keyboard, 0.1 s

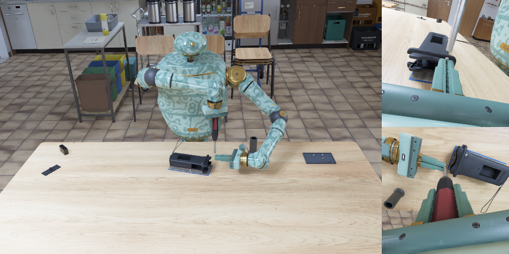R 80 844 1501, -1 100 3, -97 0 -23, 30. L 92 1007 1500, -95 7 31, 31 0 95, 2. Base. Camera 1078, -2 48 87, 100 4 0

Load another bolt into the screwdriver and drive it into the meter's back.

R> f3 x30 L> x1
